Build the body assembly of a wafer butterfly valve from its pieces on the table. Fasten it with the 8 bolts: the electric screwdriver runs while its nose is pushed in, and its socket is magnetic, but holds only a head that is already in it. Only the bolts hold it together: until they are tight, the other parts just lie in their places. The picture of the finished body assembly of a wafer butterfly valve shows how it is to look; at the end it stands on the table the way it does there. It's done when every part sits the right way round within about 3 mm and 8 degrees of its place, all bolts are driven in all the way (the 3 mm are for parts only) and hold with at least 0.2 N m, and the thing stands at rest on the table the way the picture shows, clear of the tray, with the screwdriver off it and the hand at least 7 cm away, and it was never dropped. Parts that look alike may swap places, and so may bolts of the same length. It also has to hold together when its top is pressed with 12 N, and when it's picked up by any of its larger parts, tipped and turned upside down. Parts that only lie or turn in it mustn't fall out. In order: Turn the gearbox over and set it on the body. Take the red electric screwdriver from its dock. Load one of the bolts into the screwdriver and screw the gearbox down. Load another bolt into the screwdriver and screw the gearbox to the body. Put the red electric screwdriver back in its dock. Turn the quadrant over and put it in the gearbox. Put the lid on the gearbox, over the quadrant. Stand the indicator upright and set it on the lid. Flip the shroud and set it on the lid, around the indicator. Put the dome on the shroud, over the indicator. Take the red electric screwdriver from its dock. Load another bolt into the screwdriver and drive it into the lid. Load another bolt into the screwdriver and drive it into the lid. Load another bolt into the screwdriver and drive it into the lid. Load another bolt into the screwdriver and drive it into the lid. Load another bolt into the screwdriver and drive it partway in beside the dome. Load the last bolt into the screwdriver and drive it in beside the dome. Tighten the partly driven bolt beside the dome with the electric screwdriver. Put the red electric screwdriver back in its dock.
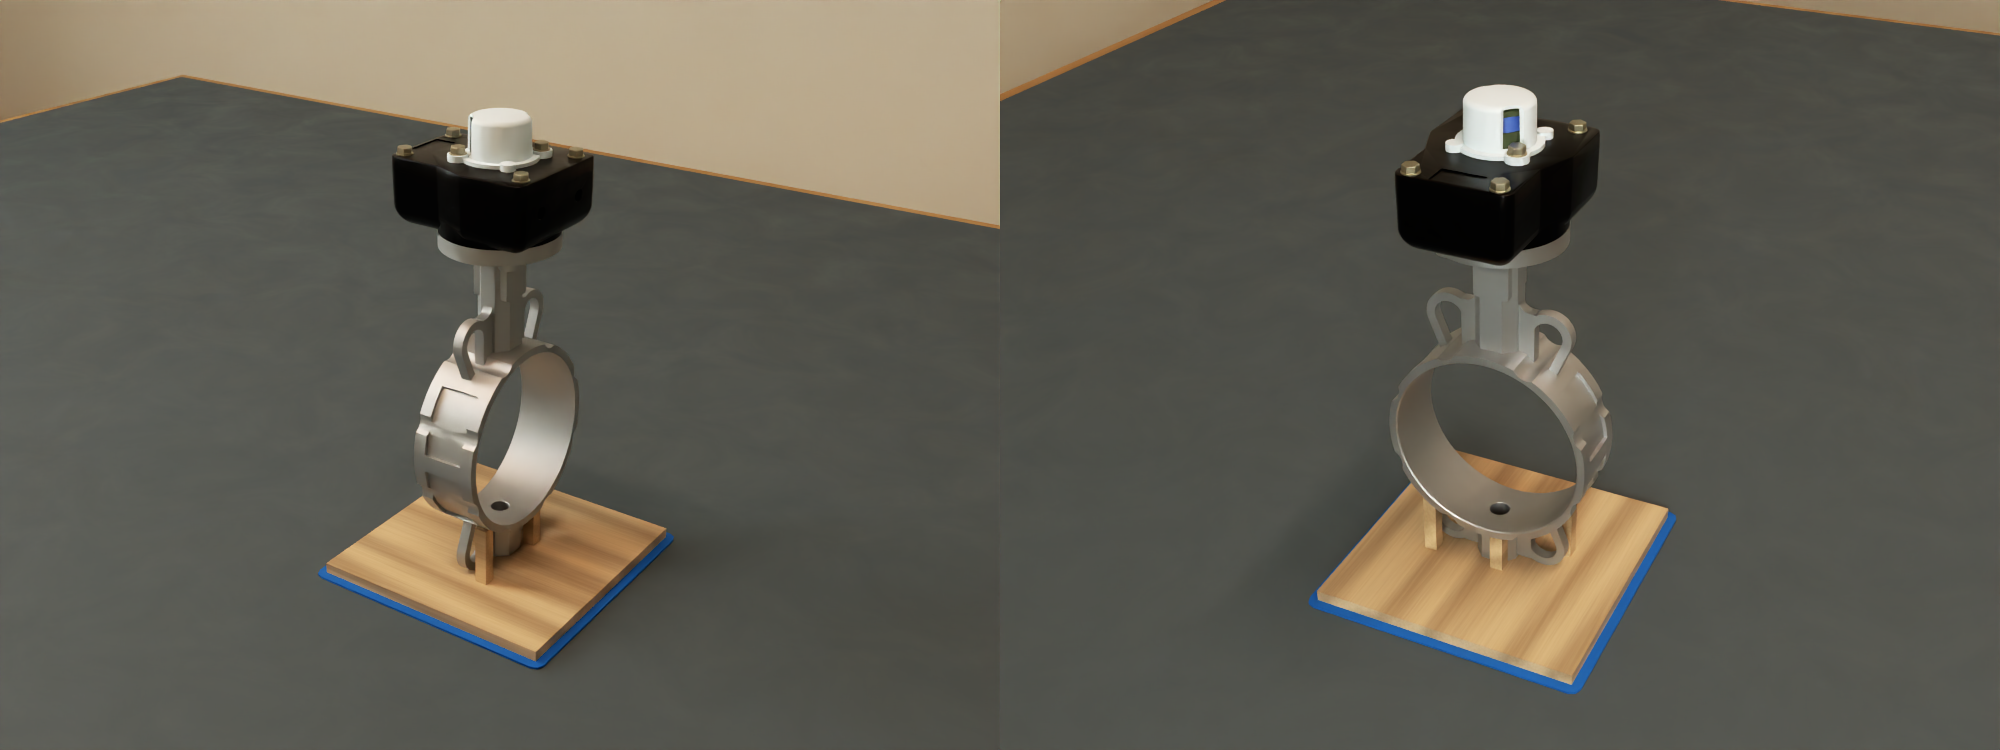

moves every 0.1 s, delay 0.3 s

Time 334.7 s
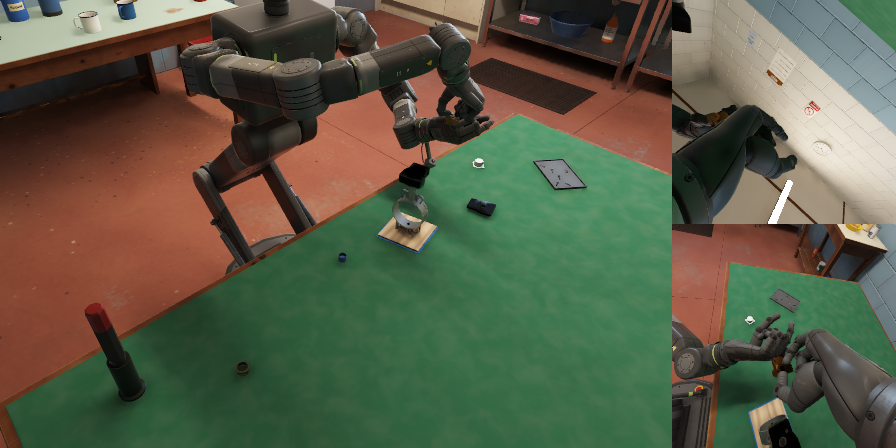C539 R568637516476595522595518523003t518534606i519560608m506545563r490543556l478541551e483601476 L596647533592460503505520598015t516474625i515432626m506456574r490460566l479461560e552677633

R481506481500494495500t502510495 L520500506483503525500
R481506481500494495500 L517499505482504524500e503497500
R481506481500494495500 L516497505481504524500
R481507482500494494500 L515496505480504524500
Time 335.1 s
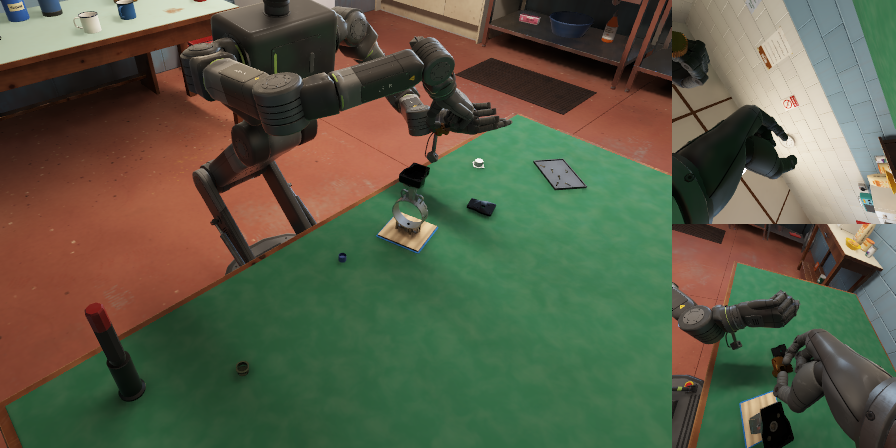C539 R561641509483597519594511531003t518534606i519560608m506545563r490543556l478541551e474604468 L608649536600494504499542591015t516474625i515432626m506456574r490460566l479461560e554676633

R482507482500494494500 L512496504480504525500
R482509482500495495500 L509495503479504525500e504497500
R483509484500495496500 L506493502479505524500
R485511486500496497500 L504490501478505524500
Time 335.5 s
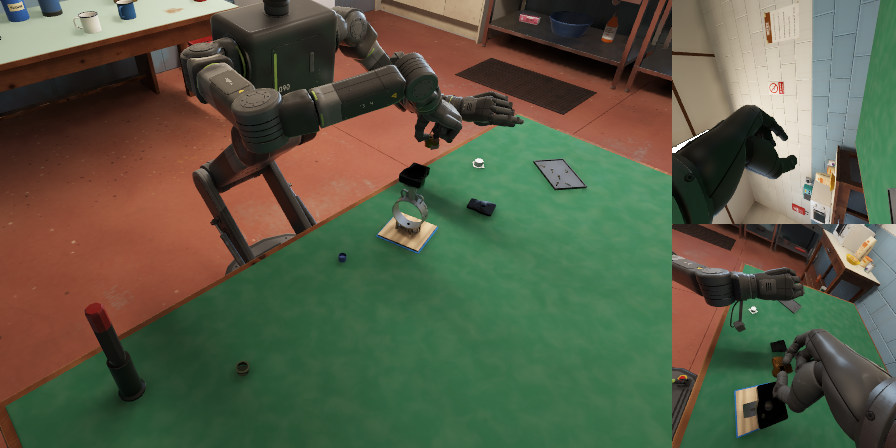C539 R554644501488598518592504539003t518534606i519560608m506545563r490543556l478541551e465610461 L615650537596527496486562577015t516474625i515432626m506456574r490460566l479461560e555675633

R488511488500497497500e486507494 L503488501478505524500
R492512492 L500487501478505523500
R495512495499499499500 L498485501478506523500
R497511498 L496483501478506522500e503496501
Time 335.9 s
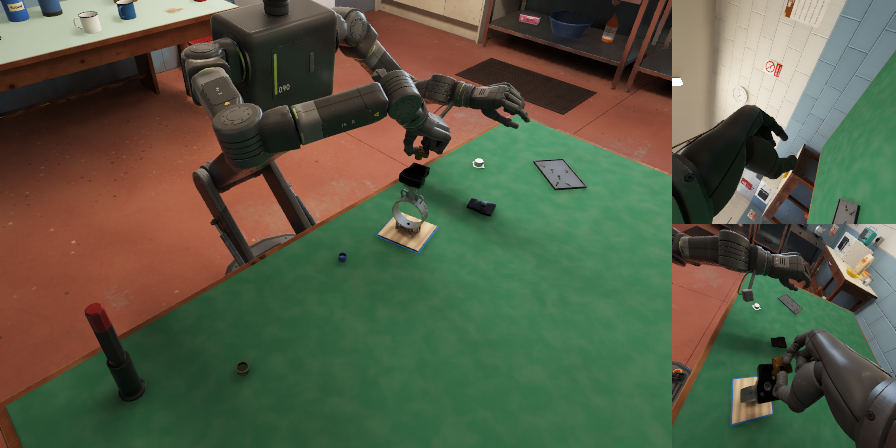C539 R548648494494598517589498545003t518534606i519560608m506545563r490543556l478541551e457615457 L618649538581554477466575558015t516474625i515432626m506456574r490460566l479461560e556674633

R498509500 L496480501480506521500
R499505501 L494480501482506519500
L494481501483506518500
L493483501486505514500
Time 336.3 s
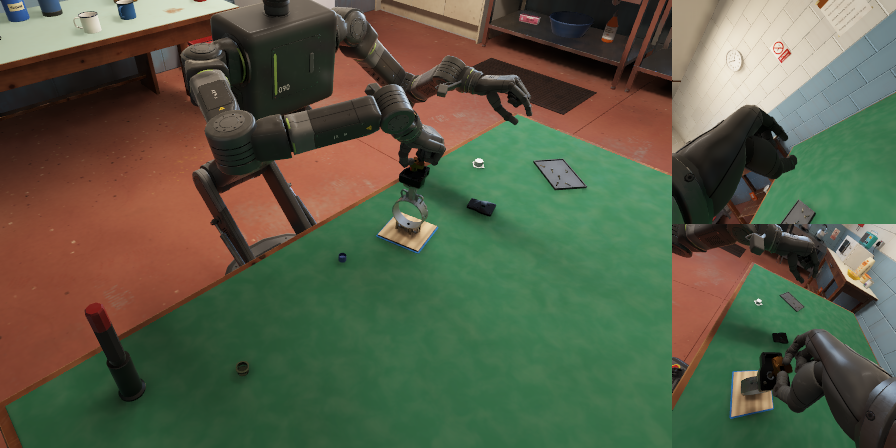C539 R547653492495598517588497547003t518534606i519560608m506545563r490543556l478541551e454617456 L617644537558566452445575537015t516474625i515432626m506456574r490460566l479461560e557673633

L494486502489504511500
L495488502491503508500
L496491501494502506500
L497495500497501503500
